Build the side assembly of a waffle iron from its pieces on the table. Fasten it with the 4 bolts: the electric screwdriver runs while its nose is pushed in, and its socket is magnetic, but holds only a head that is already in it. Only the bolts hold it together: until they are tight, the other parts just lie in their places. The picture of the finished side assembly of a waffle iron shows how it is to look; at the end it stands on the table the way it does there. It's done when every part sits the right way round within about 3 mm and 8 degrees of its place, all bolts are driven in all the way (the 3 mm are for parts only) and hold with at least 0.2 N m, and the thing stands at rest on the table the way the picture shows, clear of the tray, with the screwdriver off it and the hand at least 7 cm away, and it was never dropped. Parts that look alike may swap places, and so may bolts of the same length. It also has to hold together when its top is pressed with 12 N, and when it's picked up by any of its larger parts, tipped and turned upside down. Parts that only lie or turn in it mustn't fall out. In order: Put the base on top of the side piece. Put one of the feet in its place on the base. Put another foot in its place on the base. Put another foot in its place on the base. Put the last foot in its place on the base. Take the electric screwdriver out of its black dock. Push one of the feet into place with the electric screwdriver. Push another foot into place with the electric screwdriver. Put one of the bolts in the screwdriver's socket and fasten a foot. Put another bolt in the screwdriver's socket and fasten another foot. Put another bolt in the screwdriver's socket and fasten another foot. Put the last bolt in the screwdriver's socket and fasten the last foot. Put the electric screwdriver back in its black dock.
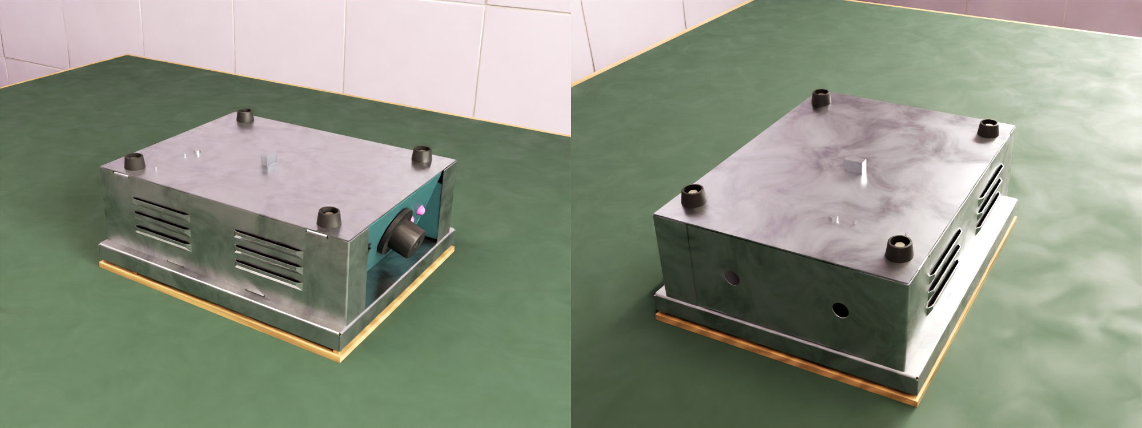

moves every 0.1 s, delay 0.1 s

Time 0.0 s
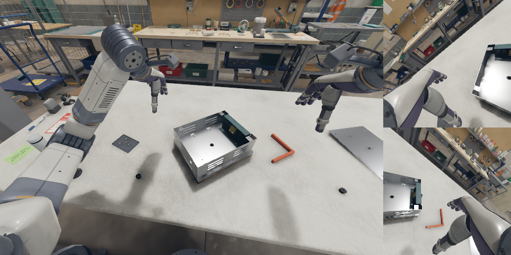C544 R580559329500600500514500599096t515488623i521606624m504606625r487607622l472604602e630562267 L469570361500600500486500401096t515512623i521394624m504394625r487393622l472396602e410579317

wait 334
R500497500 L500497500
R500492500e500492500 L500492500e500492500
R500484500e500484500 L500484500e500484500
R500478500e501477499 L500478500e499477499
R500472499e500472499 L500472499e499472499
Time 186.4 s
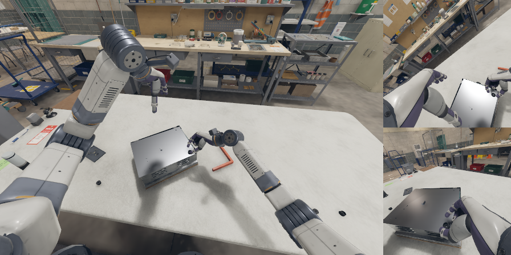C544 R497638359434570474463500593016t515525624i515569626m506543574r490540566l479539560e577619277 L469570361500600500486500401096t515512623i521394624m504394625r487393622l472396602e410579317

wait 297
R502500499500500499500
R511500495500502497500
R523501491500504494500
R537502485499506491500
R546504481499508489500
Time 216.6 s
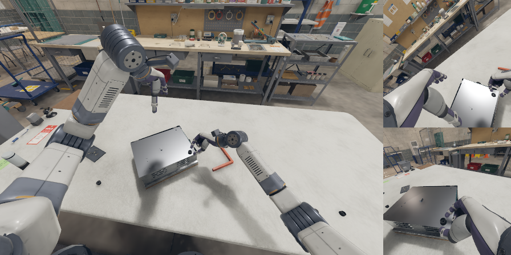C544 R505639356438575477468502595016t515525624i515569626m506543574r490540566l479539560e583619273 L469570361500600500486500401096t515512623i521394624m504394625r487393622l472396602e410579317

R552506478499509488500
R551507479499509488500
R552508479499509488500
R551509479499508488500
R551510478499508487500
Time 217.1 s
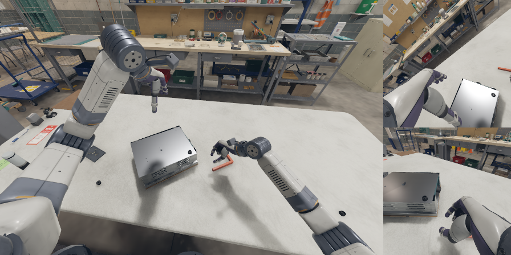C544 R531643346451586485484508598016t515525624i515569626m506543574r490540566l479539560e600618260 L469570361500600500486500401096t515512623i521394624m504394625r487393622l472396602e410579317

R551509478499508488500
R551509477499509488500
R550509477499508488500
R550509477499508488500
R550509477498508488500
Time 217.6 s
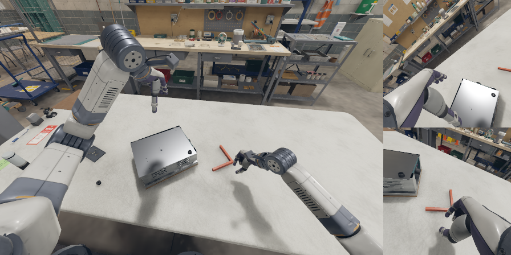C544 R556647335468594490500511599016t515525624i515569626m506543574r490540566l479539560e614612245 L469570361500600500486500401096t515512623i521394624m504394625r487393622l472396602e410579317

R551509477498509488500
R551508478499508488500
R551508477499508489500
R551509476499508489500
R551509476499508488500
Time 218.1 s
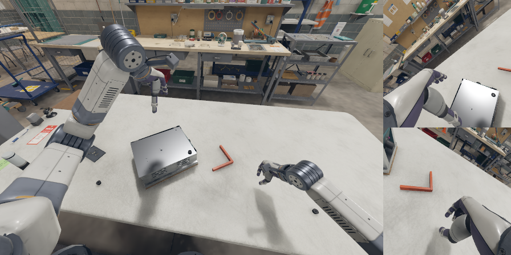C544 R582652324485598491516511598016t515525624i515569626m506543574r490540566l479539560e625602231 L469570361500600500486500401096t515512623i521394624m504394625r487393622l472396602e410579317

R550508477499508488500
R549508476499508488500
R548509476499508489500
R549509476499508489500e513470481
R550509475499509488500
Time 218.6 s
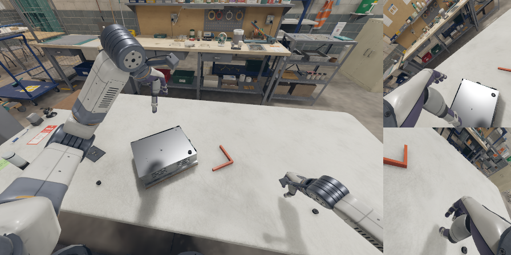C544 R607656313502600491531508595016t515525624i515569626m506543574r490540566l479539560e632589219 L469570361500600500486500401096t515512623i521394624m504394625r487393622l472396602e410579317

R549509475499509488500
R547511474499508489500
R544511477499507490500
R538512480499506491500
R530511484500505493500
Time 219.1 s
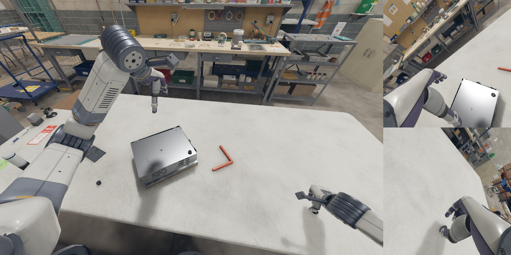C544 R629661301519598489544502590016t515525624i515569626m506543574r490540566l479539560e636578214 L469570361500600500486500401096t515512623i521394624m504394625r487393622l472396602e410580317

R521509489500504495500
R512505494500502497500
hold
hold
hold
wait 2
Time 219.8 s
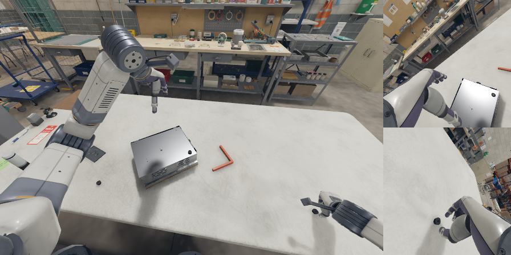C544 R635663298523597488547500588016t515525624i515569626m506543574r490540566l479539560e636577212 L469570361500600500486500401096t515512623i521394624m504394625r487393622l472396602e410580317

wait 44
R500501500499500499500
R500503500497500495500
R499506501494500489500
R497508503491500483500
R496509504489500479500
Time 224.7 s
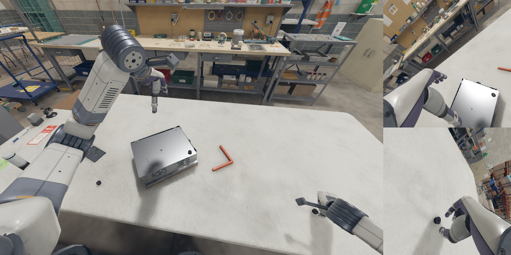C544 R635665298535592481547500588016t515525624i515569626m506543574r490540566l479539560e632586214 L469570361500600500486500401096t515512623i521394624m504394625r487393622l472396602e410580317

R496510504489500479500
R497511504490500480500
R498511503492500485500
R498510502494500489500
R499506500497500494500
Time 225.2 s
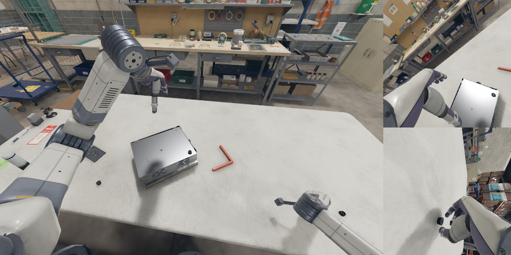C544 R635669299559575469547500588016t515525624i515569626m506543574r490540566l479539560e624603221 L469570361500600500486500401096t515512623i521394624m504394625r487393622l472396602e410579317

hold
hold
hold
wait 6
R500501500
R500503501
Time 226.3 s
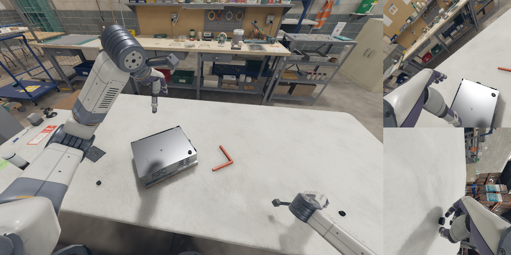C544 R635670299560573468547500588016t515525624i515569626m506543574r490540566l479539560e623604221 L469570361500600500486500401096t515512623i521394624m504394625r487393622l472396602e410580317

R500504501
R500504500
R500503500
R500503500
R500502500
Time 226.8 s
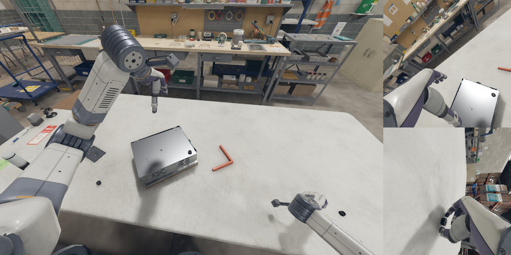C544 R635672300560573468547500588016t515525624i515569626m506543574r490540566l479539560e623605221 L469570361500600500486500401096t515512623i521394624m504394625r487393622l472396602e410580317

R500500500
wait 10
Rt500502500i500497500
Rt500505500i500494500
hold
Rt500502500i500498500
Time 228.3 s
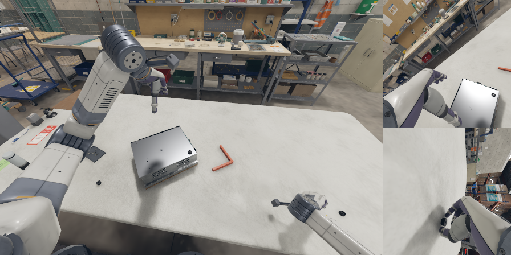C544 R635672300560573468547500588011t515528624i515565626m506543574r490540566l479539560e623605221 L469570361500600500486500401096t515512623i521394624m504394625r487393622l472396602e410580317

Rt501504499i501495499m500500499r500500499l500500499
Rt501506498i501493498m500500497r500500497l500500498
Rt501505499l500500497
Rm500500497r500500497
Rm500500497r500500497l500500497
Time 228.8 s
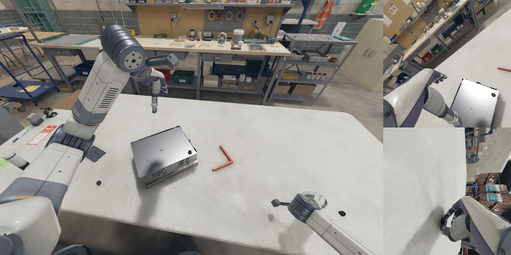C544 R635672300560573468547500588007t515530624i515562625m507543572r491540564l479539557e623605221 L469570361500600500486500401096t515512623i521394624m504394625r487393622l472396602e410579317

Rt500505499m500500497
Rm500500497r499501498l500501498
Rm500500497r499501498
Ri501496499l500501499
Rr500501499l500501499
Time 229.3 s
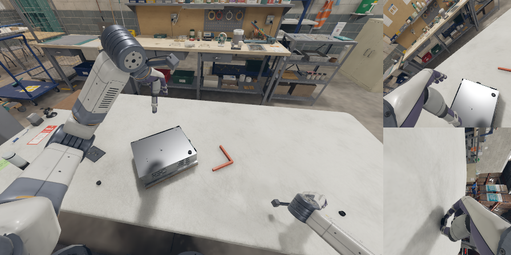C544 R635672300560573468547500588007t515530624i516562625m507544567r490541560l479540554e622605221 L469570361500600500486500401096t515512623i521394624m504394625r487393622l472396602e410580317

Rr500501499
Rt501505499
hold
hold
hold
hold
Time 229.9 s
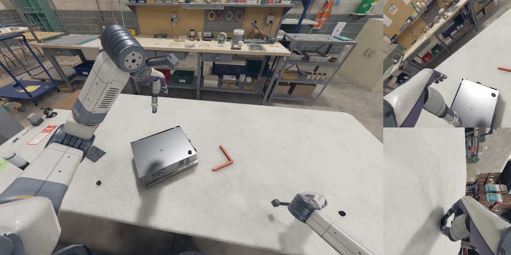C544 R635672300560573468547500588007t515530624i516562625m507544567r490542559l478541553e623605221 L469570361500600500486500401096t515512623i521394624m504394625r487393622l472396602e410580317

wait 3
R500500500500500501500i500496499
R501497499502500505500
R502495499505500510500
R504492498509500517500
R504492498512500522500
R505493497513500524500
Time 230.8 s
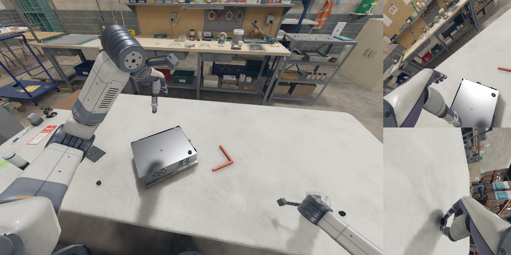C544 R635670299544586476547500588007t515530624i515562625m507544567r490542559l478541553e628596216 L469570361500600500486500401096t515512623i521394624m504394625r487393622l472396602e410580317

R504496497514500525500
R504498498514500525500
R505498498514500525500
R505499498513500525500
R505500497513500525500
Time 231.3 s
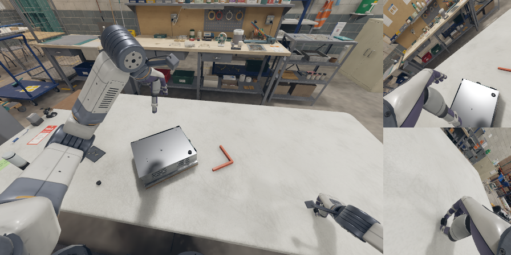C544 R636669299505600497547500588007t515530624i515562625m507544567r490542559l478541553e635576210 L469570361500600500486500401096t515512623i521394624m504394625r487393622l472396602e410580317

R504500498514500525500
R504501498514500525500
R504501498514500525500
R505501498513500524500
R505502498513500523500
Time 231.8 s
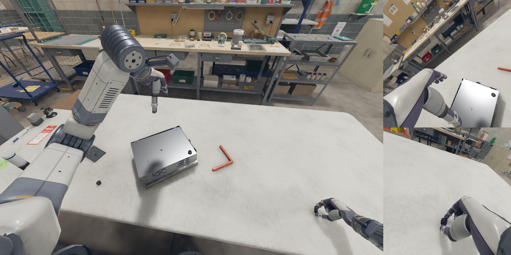C544 R636670298464591519547500588007t515530624i515562625m507544567r490542559l478541553e638566213 L469570361500600500486500401096t515512623i521394624m504394625r487393622l472396602e410580317

R504503499511500520500t500505499
R501505498508500516500
R500505498506500512500
hold
hold
